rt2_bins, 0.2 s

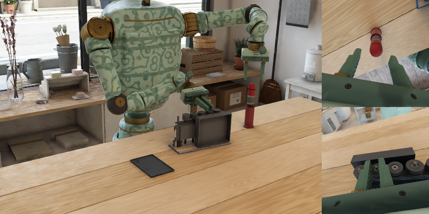R 467 55 145, 96 -1 -27, -1 -100 0, 14. L 450 315 230, 0 1 -100, -65 -76 -1, 56. Base. Camera 1655 -979 680, -78 53 -32, 56 83 1

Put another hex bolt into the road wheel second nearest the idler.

0 127 128 134 128 128 128 222 128 128 128 128 128 128 126 128 128 128
